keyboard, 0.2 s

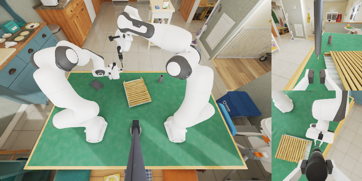R -137 484 683, -41 88 -23, -50 0 87, 36. L -158 740 679, 96 14 26, 26 0 -97, 12. Head 0 60. Camera 1656, 0 87 50, 100 0 0

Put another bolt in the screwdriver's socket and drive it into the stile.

R> d18 f6 s8 x10 L> a14 r2 s5 i2 e1 j2
